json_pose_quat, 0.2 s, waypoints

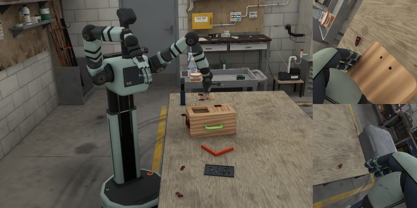R 531 -140 473, 0 0 -100, 100 0 0, 81, tips 13 -10 103, 18 89 104, 3 89 105, -11 90 102. L 206 541 148, -4 -7 -100, 76 -65 2, 81, tips 12 13 101, 18 -95 100, 3 -95 101, -11 -95 99. Base. Camera 1851 -869 892, -81 48 -34, 53 85 -5
{"right": {"position": [0.531, -0.140, 0.473], "rotation": [0.000, -0.707, -0.707, 0.001], "gripper": 0.081, "thumb": [0.013, -0.010, 0.103], "index": [0.018, 0.089, 0.104], "middle": [0.003, 0.089, 0.105], "ring": [-0.011, 0.090, 0.102]}, "left": {"position": [0.206, 0.541, 0.148], "rotation": [0.024, 0.908, 0.417, -0.034], "gripper": 0.081, "thumb": [0.012, 0.013, 0.101], "index": [0.018, -0.095, 0.100], "middle": [0.003, -0.095, 0.101], "ring": [-0.011, -0.095, 0.099]}, "base": [0.000, 0.000, 0.000]}

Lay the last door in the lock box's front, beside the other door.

{"right": {"position": [0.530, -0.140, 0.473]}, "left": {"position": [0.229, 0.516, 0.178], "rotation": [0.024, 0.943, 0.328, -0.045], "thumb": [0.012, 0.000, 0.104], "index": [0.018, -0.085, 0.104], "middle": [0.003, -0.093, 0.102], "ring": [-0.011, -0.093, 0.100]}}
